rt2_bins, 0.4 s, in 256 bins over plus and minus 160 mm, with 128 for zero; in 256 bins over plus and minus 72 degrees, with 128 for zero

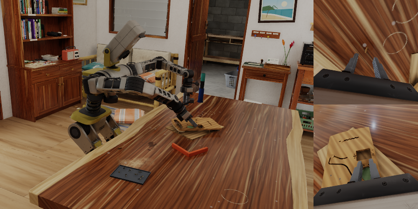R 575 45 48, 58 42 -70, 59 -81 1, 20. L 412 401 54, 1 0 -100, 61 -79 0, 44. Base. Camera 933 -1491 669, -35 88 -31, 92 38 6

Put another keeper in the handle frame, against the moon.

0 128 128 127 128 128 127 174 131 128 126 125 133 94 177 128 128 128
